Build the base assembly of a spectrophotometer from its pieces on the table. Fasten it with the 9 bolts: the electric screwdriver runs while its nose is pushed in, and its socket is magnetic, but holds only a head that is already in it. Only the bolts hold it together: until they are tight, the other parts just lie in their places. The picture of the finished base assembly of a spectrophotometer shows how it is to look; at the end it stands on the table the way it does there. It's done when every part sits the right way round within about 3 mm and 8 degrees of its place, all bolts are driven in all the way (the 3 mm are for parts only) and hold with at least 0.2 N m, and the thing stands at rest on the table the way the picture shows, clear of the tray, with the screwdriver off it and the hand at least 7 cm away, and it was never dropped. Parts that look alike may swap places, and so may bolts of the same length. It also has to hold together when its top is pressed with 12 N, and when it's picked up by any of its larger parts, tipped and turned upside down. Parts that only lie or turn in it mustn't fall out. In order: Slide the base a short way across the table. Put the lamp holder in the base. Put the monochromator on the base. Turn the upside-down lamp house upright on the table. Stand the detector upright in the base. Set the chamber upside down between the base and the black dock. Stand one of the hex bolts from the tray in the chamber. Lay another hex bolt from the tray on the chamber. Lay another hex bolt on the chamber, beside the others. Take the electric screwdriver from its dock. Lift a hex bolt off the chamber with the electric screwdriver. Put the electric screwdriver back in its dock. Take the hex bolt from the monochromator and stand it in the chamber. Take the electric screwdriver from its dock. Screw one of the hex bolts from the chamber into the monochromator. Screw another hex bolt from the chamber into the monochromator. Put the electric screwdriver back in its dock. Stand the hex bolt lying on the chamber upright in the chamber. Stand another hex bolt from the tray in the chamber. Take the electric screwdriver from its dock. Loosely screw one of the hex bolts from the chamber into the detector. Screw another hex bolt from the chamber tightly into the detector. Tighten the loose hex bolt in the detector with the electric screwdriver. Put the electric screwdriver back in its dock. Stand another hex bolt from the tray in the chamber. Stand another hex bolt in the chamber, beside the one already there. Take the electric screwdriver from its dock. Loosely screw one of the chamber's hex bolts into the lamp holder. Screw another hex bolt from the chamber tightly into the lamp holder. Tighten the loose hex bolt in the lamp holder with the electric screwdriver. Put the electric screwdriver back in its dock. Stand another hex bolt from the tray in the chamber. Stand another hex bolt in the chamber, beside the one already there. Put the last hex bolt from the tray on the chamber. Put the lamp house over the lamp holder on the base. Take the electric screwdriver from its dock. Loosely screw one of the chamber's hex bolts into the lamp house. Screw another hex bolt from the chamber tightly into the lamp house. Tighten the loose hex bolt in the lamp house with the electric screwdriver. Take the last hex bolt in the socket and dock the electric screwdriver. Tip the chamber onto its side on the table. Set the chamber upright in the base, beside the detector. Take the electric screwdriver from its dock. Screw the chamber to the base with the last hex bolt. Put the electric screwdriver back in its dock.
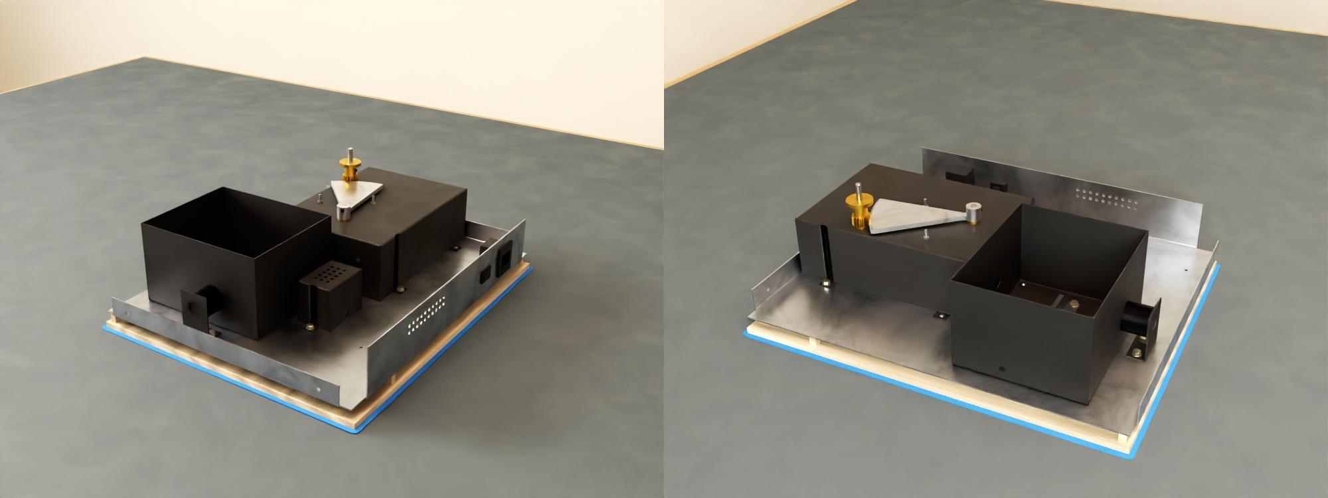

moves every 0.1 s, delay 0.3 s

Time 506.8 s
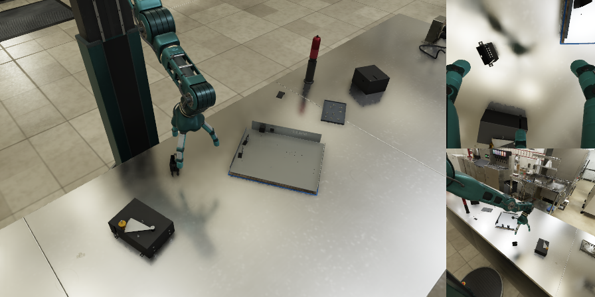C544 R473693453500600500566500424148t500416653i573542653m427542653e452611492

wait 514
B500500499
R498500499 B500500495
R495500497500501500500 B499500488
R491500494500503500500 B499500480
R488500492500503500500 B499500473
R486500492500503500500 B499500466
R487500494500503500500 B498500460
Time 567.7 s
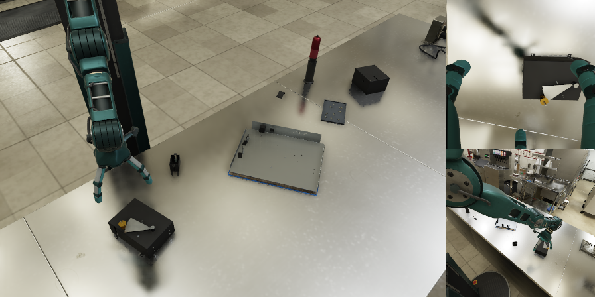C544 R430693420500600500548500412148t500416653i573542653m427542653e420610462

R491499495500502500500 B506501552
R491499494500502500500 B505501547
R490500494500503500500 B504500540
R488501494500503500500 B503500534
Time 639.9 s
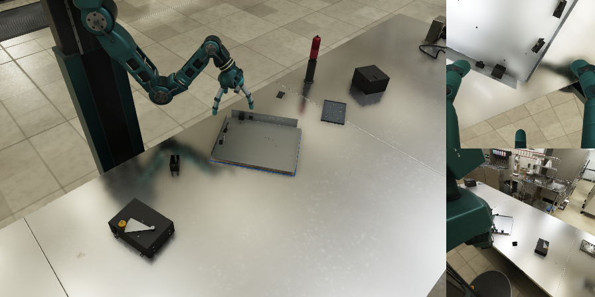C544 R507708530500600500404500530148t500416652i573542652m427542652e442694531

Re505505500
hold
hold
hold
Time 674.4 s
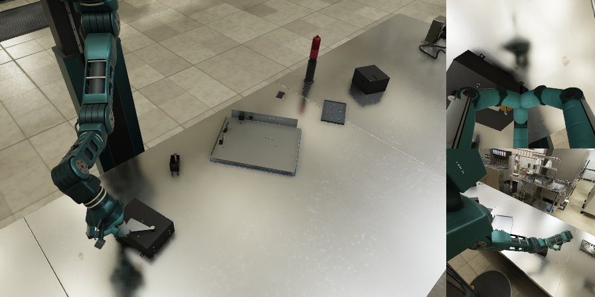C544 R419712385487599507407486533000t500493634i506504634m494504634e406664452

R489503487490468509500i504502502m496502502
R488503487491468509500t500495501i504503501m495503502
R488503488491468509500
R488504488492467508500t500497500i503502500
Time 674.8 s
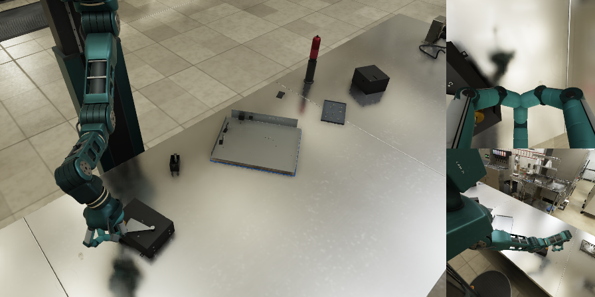C544 R414713379475595483404473491001t500490636i508504635m493504635e406665452

R488504488493467508500t500498500m498501500
R489505490493467508500t500498500i502501500m498501500
R490505493494467508500t500498500i502501500m498501500
R491505495495467508500i502501500m498501500
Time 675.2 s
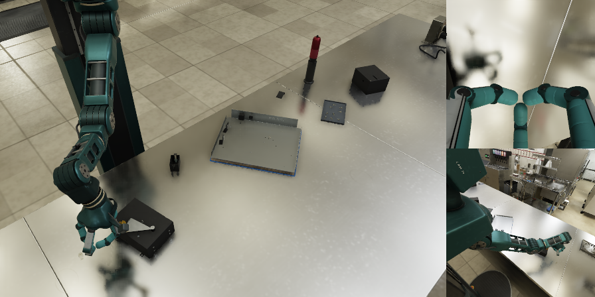C544 R409714373477589459423458452010t500486636i511507636m489507636e404667453

R492504495496467508500t500498500i502501500m498501500
R493505496496467508500i502501500
R493505497496467508500t500498500i502501500m498501500
R493505498497467509500
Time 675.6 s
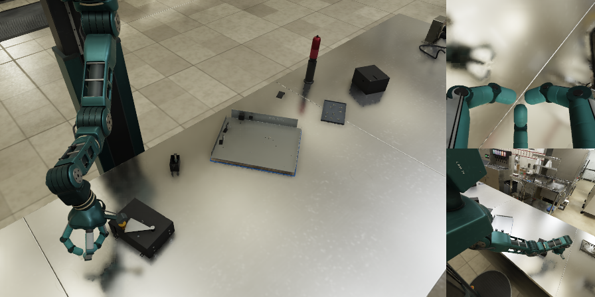C544 R405716370491583444459446426015t500484636i514508636m486508636e401669454

R494504499497467509500t500498500i502501500m498501500
R495504500497467509500
R494504502496467510500
R494503502496467511500
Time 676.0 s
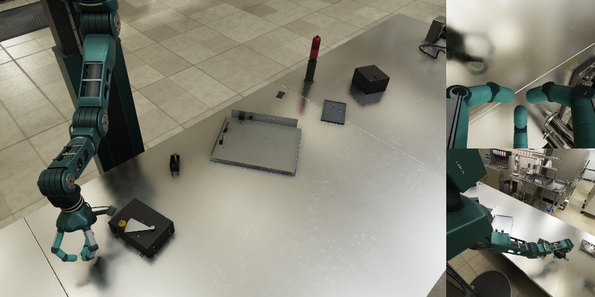C544 R402718368510580441505440420019t500482636i515509636m485509636e398669454

R495503503497467511500
R496503504497467511500
R496504505497468511500
R496504505497468512500
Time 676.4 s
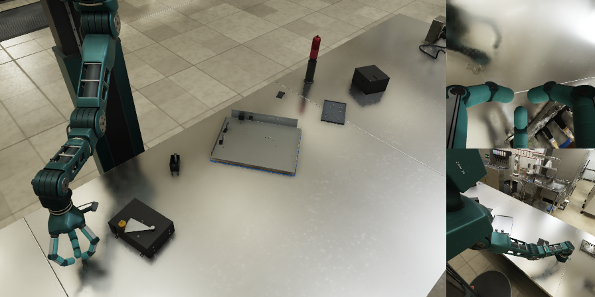C544 R400720369527580446551441437022t500481636i517510636m483510636e397670455

R496503505498468513500
R497504505499468513500
R498504505499468513500
R498504506500469514500
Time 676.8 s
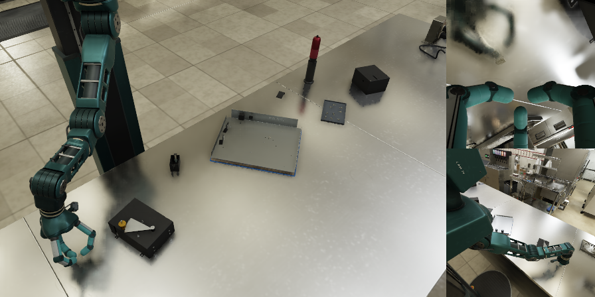C544 R398722372536584459583451473022t500481636i517510636m483510637e396672456

R498503506501469514500
R498502506501469514500
R498502506501469515500
R498503506501469516500
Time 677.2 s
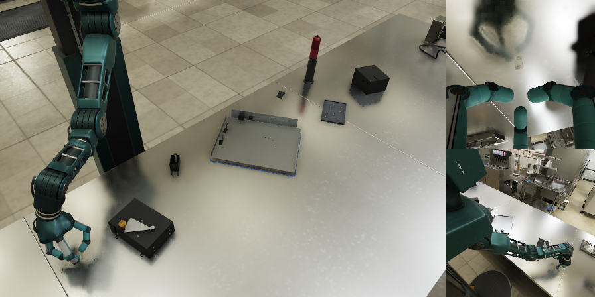C544 R397724375534591476594469515022t500481636i517510636m483510637e397672456

R499503506502470516500
R500503506503471515500
R499502505502473514500
R499502504501479511500
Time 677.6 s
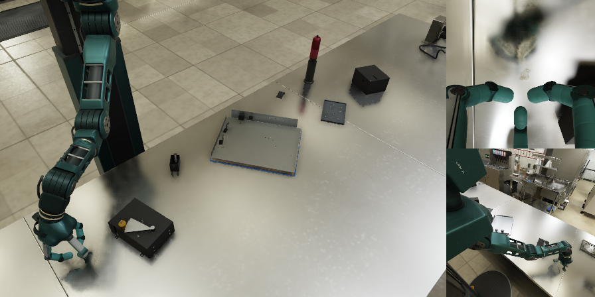C544 R396725377520598492582488557022t500481636i517510636m483510637e400674458

R500502503501485508500
R500501502501492505500
hold
hold
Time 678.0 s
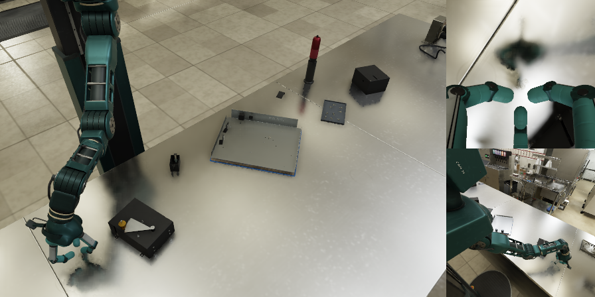C544 R395726380503600500558499582022t500481636i517510636m483510637e402677460

hold
hold
hold
hold
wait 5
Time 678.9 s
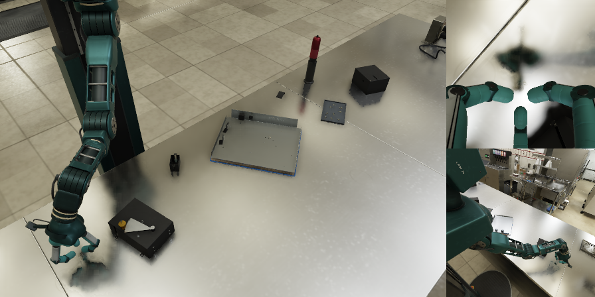C544 R395726380500600500554500584022t500481636i517510636m483510637e403677460

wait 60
R500502500
R500508500
R499513500500499499500
R499514500
R499512500
R500510500
R500507500
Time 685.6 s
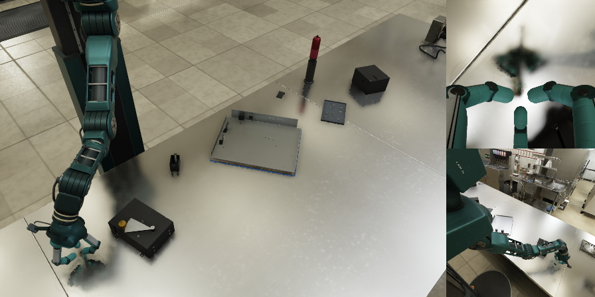C544 R395730380501600500553499585022t500481636i517510636m483510637e402678460

hold
hold
hold
hold
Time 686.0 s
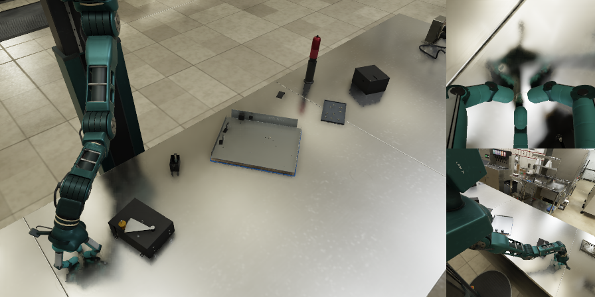C544 R395734380501600500553499585022t500481636i517510636m483510637e402678461

Rt500502500i499500500m501499500
Rt500501500
Rt500503499i497498498m504498498
Rt500503498i496497497m504497497
Ri496498498
Rt500502499
Rt500502500i498499500m502499500
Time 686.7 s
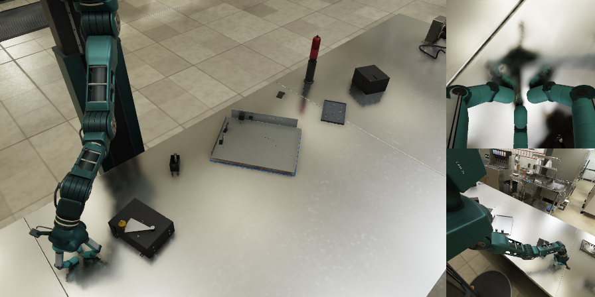C544 R395733380501600500553499585016t500483636i514508635m486508635e402678461

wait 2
Rt500502500i499499500m501499500
Ri498499500m502499500
hold
Rt500502500i498499500
